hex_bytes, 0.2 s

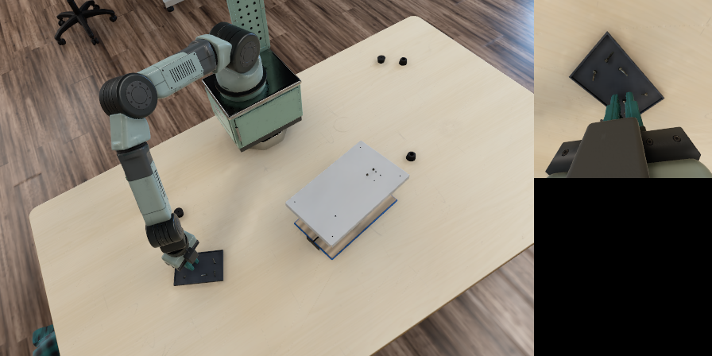R -365 1056 421, 0 100 1, -49 0 -87, 13. Camera 1084, -11 83 55, 99 13 0

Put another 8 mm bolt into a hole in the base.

7FB80482D80080081DDC1
